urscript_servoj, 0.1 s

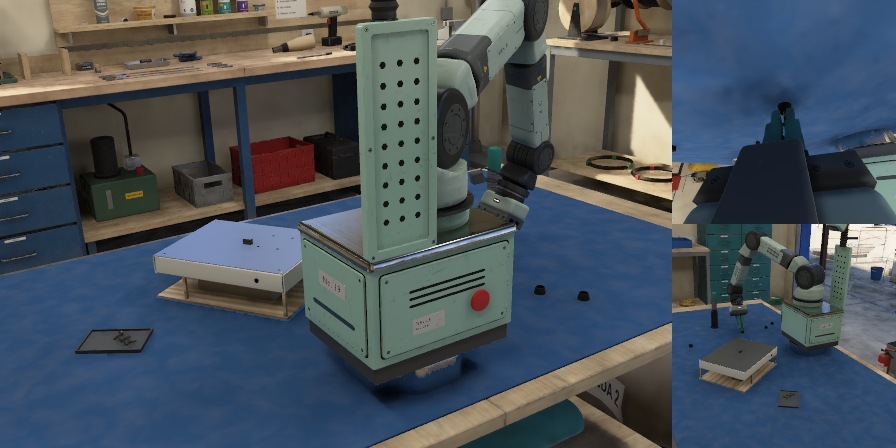R joints 66 63 3 97 17 49 15, 225 -353 32, 4 52 -85, -100 7 0, 8. Camera -847 588 608, 82 -46 -34, -50 -86 -5
servoj([1.1467, 1.0975, 0.0460, 1.6915, 0.3011, 0.8632, 0.2702])
rq_move(233)

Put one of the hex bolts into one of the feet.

servoj([1.1469, 1.1057, 0.0460, 1.6870, 0.3017, 0.8587, 0.2685])
rq_move(255)
